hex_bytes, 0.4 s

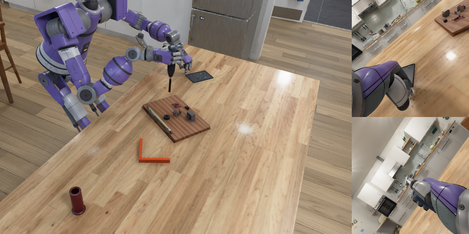R 76 624 1299, 83 -3 56, 56 -2 -83, 0, tips 65 95 80, 22 49 84, 5 46 83, -12 45 82. L 122 937 1653, 3 100 0, -83 2 56, 0, tips 21 -44 81, 15 -62 128, 6 -44 74, -10 -40 66. Base. Camera 1717, 5 62 79, 100 -8 0

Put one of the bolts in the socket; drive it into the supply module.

800800800800800800FFF8008008008008008008008008008008008008EB9B17FC800800800FFF80080080080D85E7D4800800800800800800800800800
